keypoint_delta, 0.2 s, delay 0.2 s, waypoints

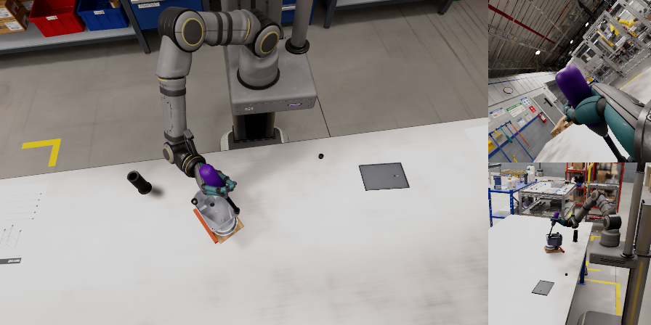R -52 595 254, 98 -15 -13, -16 -18 -97, 0, tips 15 48 99, 18 54 103, 4 38 101. Base. Camera 870, -4 89 46, 100 4 0

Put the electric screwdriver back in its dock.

R496505492499494505498495496t503526481i500488496m500494497 B500500500
